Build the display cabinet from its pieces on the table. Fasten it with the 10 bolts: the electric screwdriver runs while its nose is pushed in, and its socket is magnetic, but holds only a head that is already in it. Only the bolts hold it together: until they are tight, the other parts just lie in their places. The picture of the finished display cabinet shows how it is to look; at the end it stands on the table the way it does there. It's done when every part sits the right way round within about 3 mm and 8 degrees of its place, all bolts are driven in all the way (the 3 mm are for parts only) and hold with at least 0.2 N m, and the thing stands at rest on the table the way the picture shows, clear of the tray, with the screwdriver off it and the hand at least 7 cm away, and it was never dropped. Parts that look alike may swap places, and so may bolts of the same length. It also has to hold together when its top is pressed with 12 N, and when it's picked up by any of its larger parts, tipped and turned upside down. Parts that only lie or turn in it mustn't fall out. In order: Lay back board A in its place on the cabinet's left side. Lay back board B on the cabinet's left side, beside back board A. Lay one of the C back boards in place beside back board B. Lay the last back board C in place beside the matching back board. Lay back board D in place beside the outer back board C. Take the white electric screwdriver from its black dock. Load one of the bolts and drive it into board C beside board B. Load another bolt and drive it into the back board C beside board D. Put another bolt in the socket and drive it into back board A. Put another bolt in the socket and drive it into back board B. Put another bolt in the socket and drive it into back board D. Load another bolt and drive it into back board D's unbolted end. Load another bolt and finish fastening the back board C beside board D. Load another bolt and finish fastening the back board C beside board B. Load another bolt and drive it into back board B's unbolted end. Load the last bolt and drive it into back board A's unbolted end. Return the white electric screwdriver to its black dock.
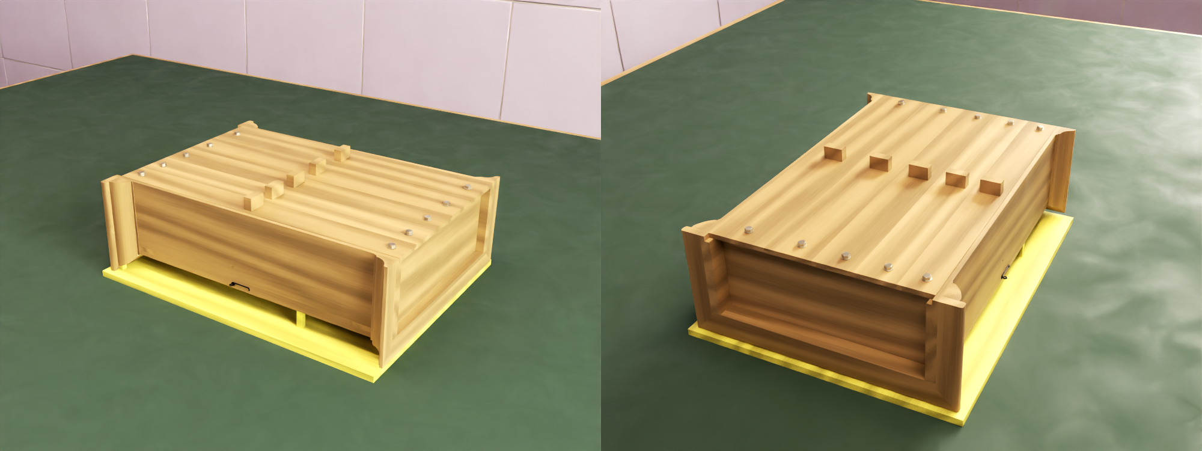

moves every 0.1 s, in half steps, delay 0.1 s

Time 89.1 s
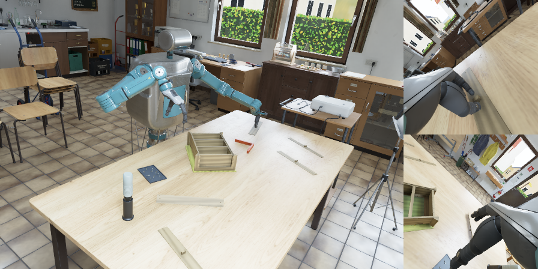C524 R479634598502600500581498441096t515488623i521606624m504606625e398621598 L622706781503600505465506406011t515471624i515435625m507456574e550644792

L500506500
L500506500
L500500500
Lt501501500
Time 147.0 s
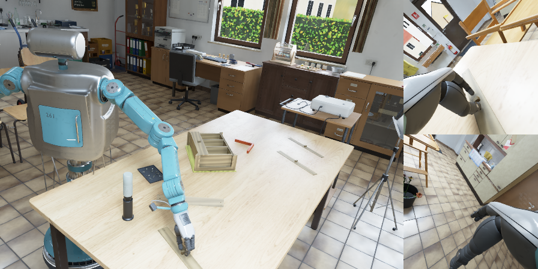C524 R235657520501600498489498401096t515488623i521606624m504606625e226640607 L503706456502600495440506580012t515472625i515434625m506456574e468635544

L502506501
L502506501
L500500500
L500500500t499500500
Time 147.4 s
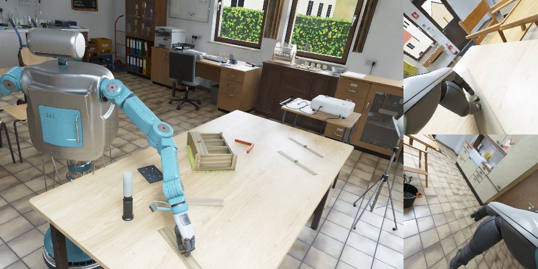C524 R235657520501600498489498401096t515488623i521606624m504606625e226640607 L503706456502600495440506580011t516472625i515434625m506456574e468636543

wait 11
Lt500500499
Lt500498499i500501500
Lt500495500i500504500
Lt500497500
Lt500497500i500504500
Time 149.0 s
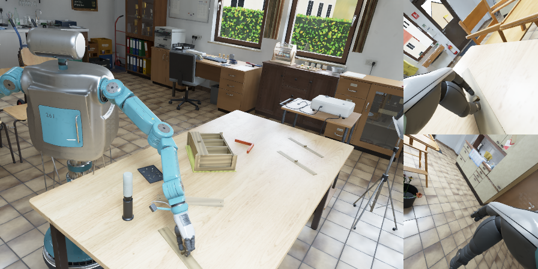C524 R235657520501600498489498401096t515488623i521606624m504606625e226640607 L503706456503600495440506580008t515469624i515437625m506456574e468636543

Lt500496500i501504500
Li501504500
Lt500497500i501505500
Lt500496500i500504500
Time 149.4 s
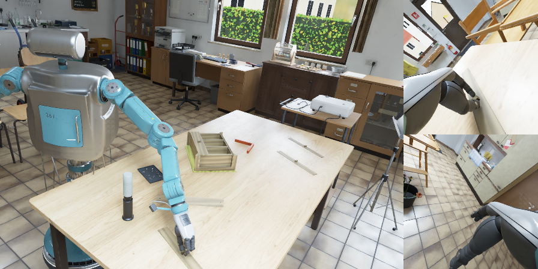C524 R235657520501600498489498401096t515488623i521606624m504606625e226640607 L503706456503600495440506580002t515465624i516441625m506456574e468636543

Lt500496500i500505500
Lt499500500i500501500
Lt500497498i501504498
Lt501492497i502508497m500500497
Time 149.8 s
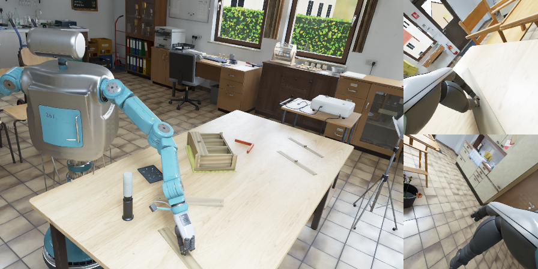C524 R235657520501600498489498401096t515488623i521606624m504606625e226640607 L503706456502600495440506580000t515464625i516444626m506456574e468636543

Lt501490496i501510496
Li501509497m500500497
Lt501491497m500500497
Lm500500497
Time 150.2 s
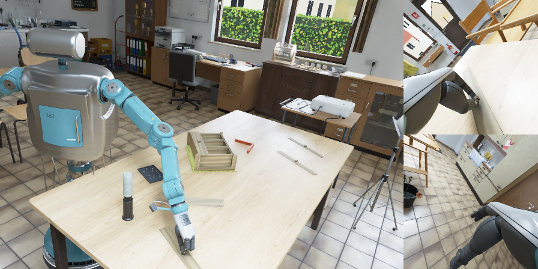C524 R235657520501600498489498401096t515488623i521606624m504606625e226640607 L503706456503600495440506580000t515463623i516445625m506456570e468636543

Lm500500497
Lm500500497
Lm500500497
Lm500500497
Lm500500497
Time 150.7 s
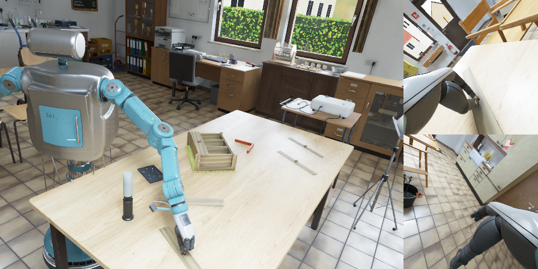C524 R235657520501600498489498401096t515488623i521606624m504606625e226640607 L503706456503600495440506580000t515463624i516445625m506455566e468636543

L500498500m500500497
L496482499
L490458497
L468448487499508502500
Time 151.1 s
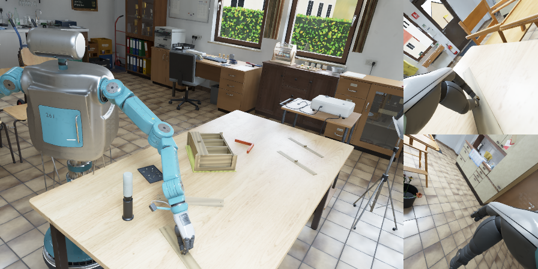C524 R235657520501600498489498401096t515488623i521606624m504606625e226640607 L503704456503600495440506580000t515463624i516445625m506455563e470634545

L438454477501516504500
L416466473502520507500
L408472472504524508500
L408476474504524508500
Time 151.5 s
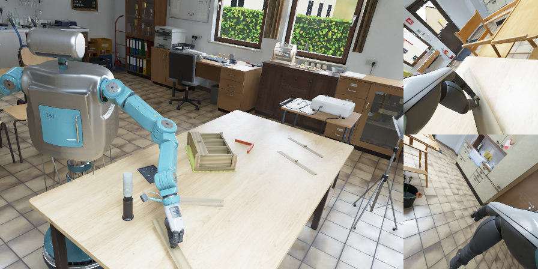C524 R235657520501600498489498401096t515488623i521606624m504606625e226640607 L488695451499600496450503586000t515463624i516445625m506455563e471632545

L407480476504524508500
L403480476502524507500
L399478480502524507500
L398478483504524508500
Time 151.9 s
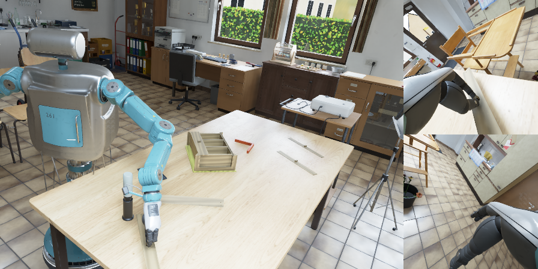C524 R235657520501600498489498401096t515488623i521606624m504606625e226640607 L467690446493600498466499594000t515463624i516445625m506455563e468633541

L399478488503526505500e486496479
L399480494503528505500
L401482499503528505500
L398484502501528504500
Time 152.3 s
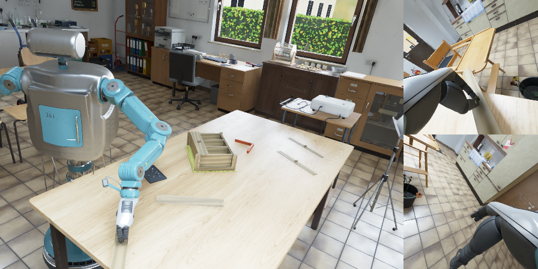C524 R235657520501600498489498401096t515488623i521606624m504606625e226640607 L445685445490599503485496599000t515463624i516445625m506455563e465633537

L398486504501528504500
L396484508501528504500
L398480511501528504500
L399478513501530504500
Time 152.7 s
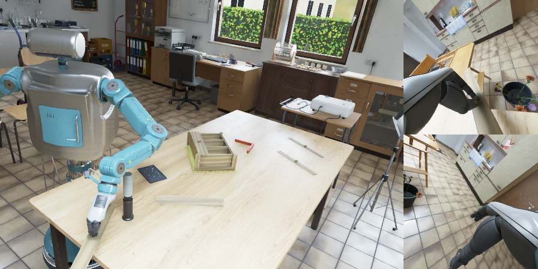C524 R235657520501600498489498401096t515488623i521606624m504606625e226640607 L423682446488599505507496600000t515463624i516445625m506455563e460635533

L398478517499532502500
L400478522497532501500e478500478
L405476528497534501500
L405478532497534501500t502491498
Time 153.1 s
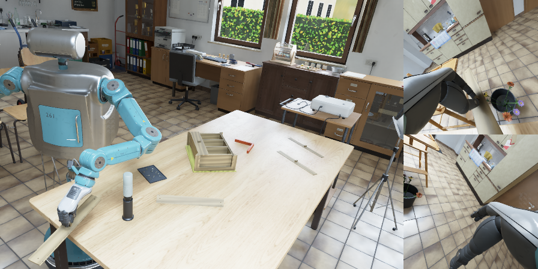C524 R235657520501600498489498401096t515488623i521606624m504606625e226640607 L401677451488599507530497595000t515463624i516445625m506455563e455635529

L407478535497534501500
L407478539496536501500
L409474546496538501500
L414470552494538500500
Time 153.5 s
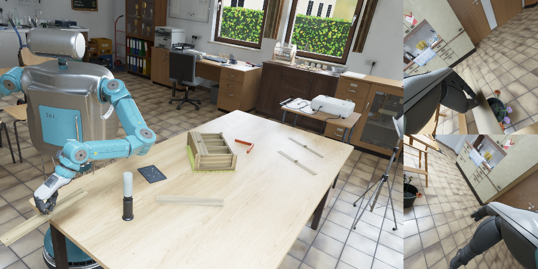C524 R235657520501600498489498401096t515488623i521606624m504606625e226640607 L381672459490599507554500584000t515463624i516445625m506455563e449636525

L417470553492538498500
L420470558492540498500
L423468561492540499500e477490482
L433472558492538499500
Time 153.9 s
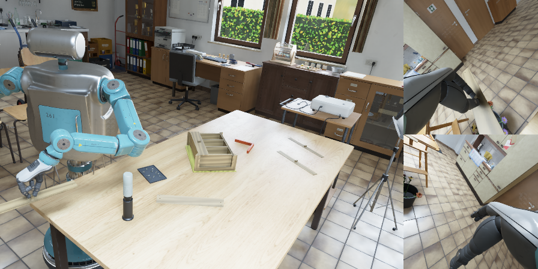C524 R235657520501600498489498401096t515488623i521606624m504606625e226640607 L363666471493600504577503564000t515463624i516445625m506455563e444635521

L443476551492532499500
L460484539494524500500
L472488527496518501500
L485492514498510499500
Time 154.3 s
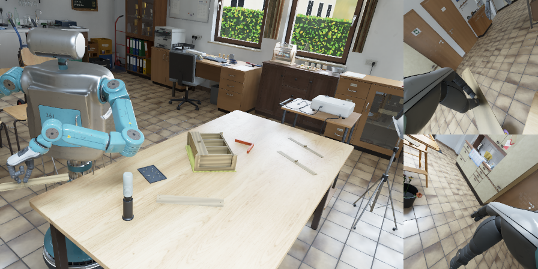C524 R235657520501600498489498401096t515488623i521606624m504606625e226640607 L352661481494600499589506546000t515463624i516445625m506455563e440635519

Lt501491497
L499500502
hold
hold
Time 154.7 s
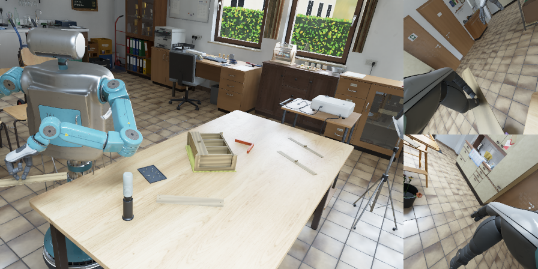C524 R235657520501600498489498401096t515488623i521606624m504606625e226640607 L351661482494600499590506543000t515463624i516445625m506455563e439634519

hold
B499501502
B496504511
B491508525
B486513540
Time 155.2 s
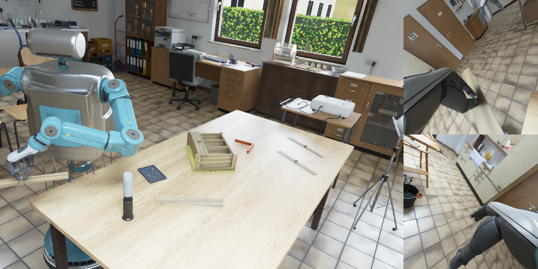C524 R238657518501600498491498400096t515488623i521606624m504606625e228640604 L355661483494600499589506545000t515463624i516445625m506455563e445634524

B481517553
B477519562
B475521567
B476521567
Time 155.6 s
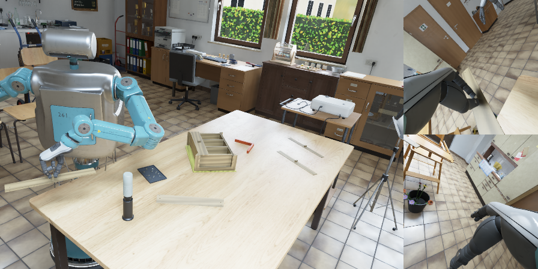C524 R263657508501600499508499400096t515488623i521606624m504606625e239640590 L385661493494600498580506560000t515463624i516445625m506455563e467634551

L500500500 B477520564
B479517557
B483514546
B489510532
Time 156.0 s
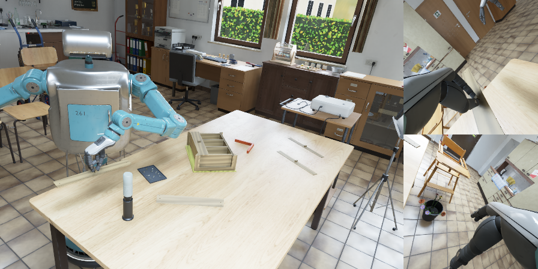C524 R293657502501600499527499404096t515488623i521606624m504606625e253640579 L415661511495600497567506574000t515463624i516445625m506455563e484634581

B495506517
B498503509
B498506514
B495512529
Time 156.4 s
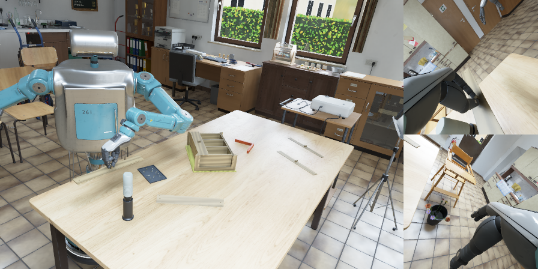C524 R302657501502600499532498405096t515488623i521606624m504606625e257640576 L423661517495600497563506578000t515463624i516445625m506455563e488634589

B492519544
B489525556
B487528564
B486529568
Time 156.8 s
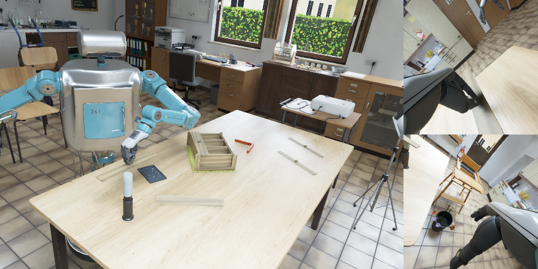C524 R329657499502600499546499411096t515488623i521606624m504606625e276640565 L447661532496600496551506586000t515463624i516445625m506455563e501634617

B487529567
B488527563
B489524556
B491519545
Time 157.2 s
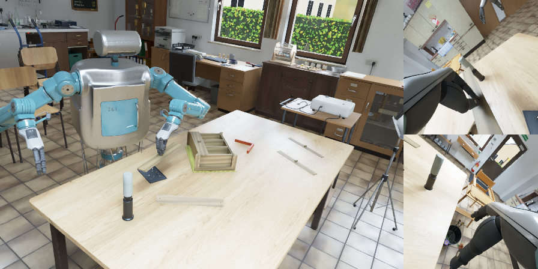C524 R366657503502600500563499422096t515488623i521606624m504606625e300640557 L475661560496600495532506594000t515463624i516445625m506455563e511634652

B494513531
B498506515
B500503508
B501507516
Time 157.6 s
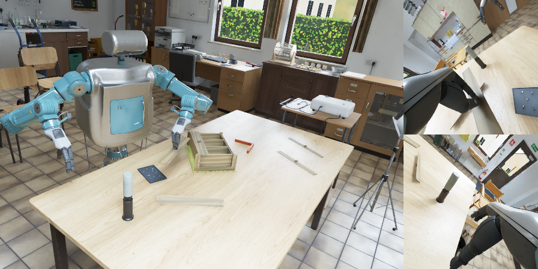C524 R381657507502600500569498428096t515488623i521606624m504606625e308640556 L484661572497600495524506597000t515463624i516445625m506455563e512634664

B501515531
B500522546
B500527557
B500531564
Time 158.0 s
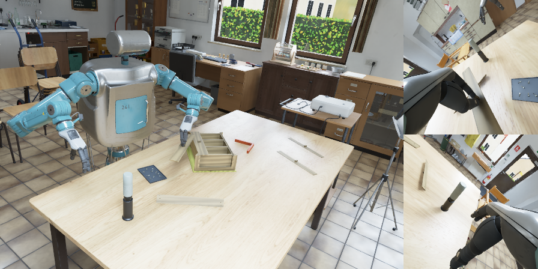C524 R402657512502600500577498436096t515488623i521606624m504606625e328640552 L498661588498600495513506599000t515463624i516445625m506455563e516634686

B500532568
B500532568
B500530563
B500525555
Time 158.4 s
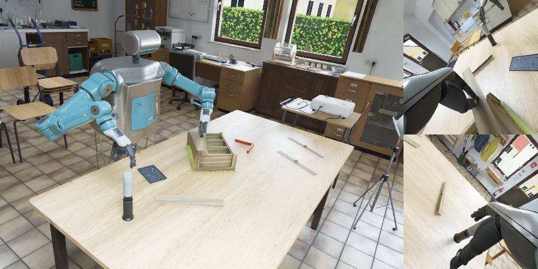C524 R441657528502600500588499453096t515488623i521606624m504606625e360640551 L519661622499600494493506600000t515463624i516445625m506455563e517634722

B500520544
B500514529
B500506514
hold
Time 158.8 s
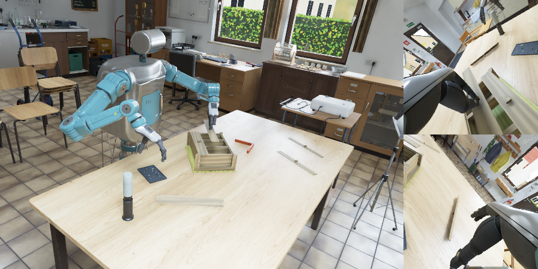C524 R462657541502600500593499464096t515488623i521606624m504606625e375640553 L528661644499600494481506598000t515463624i516445625m506455563e514634738

hold
hold
hold
hold
